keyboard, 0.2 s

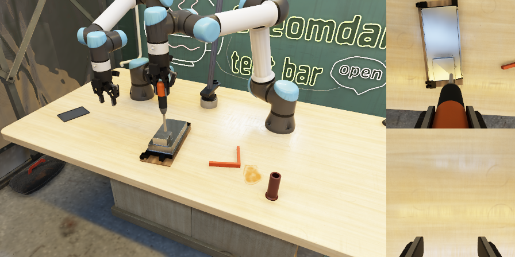R -387 609 1185, 0 100 0, 90 -1 -43, 60. L -123 490 1043, 2 100 1, 93 -2 -36, 35. Camera 811, 0 54 84, 100 0 0

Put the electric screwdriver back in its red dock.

L> d38 r4 s22 q3 x10
